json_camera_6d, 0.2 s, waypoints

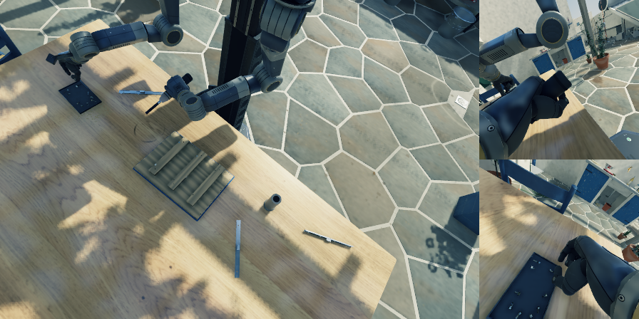R -669 -330 980, -30 55 78, -76 -63 15, 2, tips 17 35 107, 19 59 108, 6 43 74, -10 40 66, -21 40 59. L -253 -301 1037, -23 -11 97, 54 81 22, 0, tips 35 -63 103, 20 -36 71, 6 -34 71, -9 -29 66, -21 -28 65. Base. Camera 907, 17 -42 -89
{"right": {"position": [-0.669, -0.330, 0.980], "rotation": [-0.575, 0.548, -0.608, -0.760, -0.633, 0.147], "gripper": 0.002, "thumb": [0.017, 0.035, 0.107], "index": [0.019, 0.059, 0.108], "middle": [0.006, 0.043, 0.074], "ring": [-0.010, 0.040, 0.066], "little": [-0.021, 0.040, 0.059]}, "left": {"position": [-0.253, -0.301, 1.037], "rotation": [0.809, -0.574, 0.128, 0.543, 0.812, 0.216], "gripper": 0.000, "thumb": [0.035, -0.063, 0.103], "index": [0.020, -0.036, 0.071], "middle": [0.006, -0.034, 0.071], "ring": [-0.009, -0.029, 0.066], "little": [-0.021, -0.028, 0.065]}, "base": [0.000, 0.000, 0.000]}

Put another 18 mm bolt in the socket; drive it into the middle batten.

{"right": {"position": [-0.670, -0.327, 0.987], "rotation": [-0.565, 0.560, -0.606, -0.769, -0.623, 0.142], "gripper": 0.002, "thumb": [0.017, 0.035, 0.107], "index": [0.018, 0.059, 0.108], "middle": [0.007, 0.043, 0.073], "ring": [-0.010, 0.039, 0.066], "little": [-0.021, 0.040, 0.058]}, "left": {"position": [-0.252, -0.301, 1.036], "rotation": [0.805, -0.579, 0.129, 0.549, 0.809, 0.210], "gripper": 0.000, "thumb": [0.034, -0.066, 0.102], "index": [0.021, -0.044, 0.055], "middle": [0.006, -0.043, 0.057], "ring": [-0.010, -0.042, 0.056], "little": [-0.022, -0.040, 0.046]}, "base": [0.000, 0.000, 0.000]}
